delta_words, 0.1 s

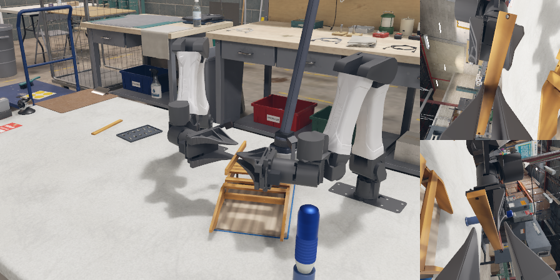R 53 459 1040, 65 1 -76, 0 -100 -1, 36. L 69 461 1000, -95 0 32, 1 100 1, 15. Camera 618, -1 38 92, 100 2 0

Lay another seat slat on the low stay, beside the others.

R down 3 away 3 tipaway 0 open 1 L tipaway 0 close 10
